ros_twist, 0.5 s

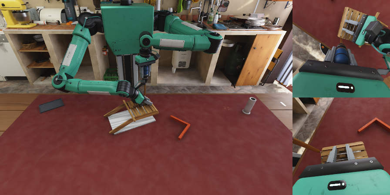R 460 50 99, -13 73 -67, 99 17 0, 30. L 388 43 252, 0 -1 -100, 29 -96 1, 36. Base. Camera 1194 -165 700, -77 21 -60, 25 97 1

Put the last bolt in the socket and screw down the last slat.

right_twist: {linear: {x: 0.000, y: 0.000, z: 0.000}, angular: {x: 0.00, y: 0.00, z: 0.00}}
right_gripper: {position: 0.030}
left_twist: {linear: {x: 0.002, y: 0.001, z: -0.013}, angular: {x: 0.00, y: 0.00, z: 0.00}}
left_gripper: {position: 0.026}
cmd_vel: {linear: {x: 0.000, y: 0.000}, angular: {z: 0.000}}
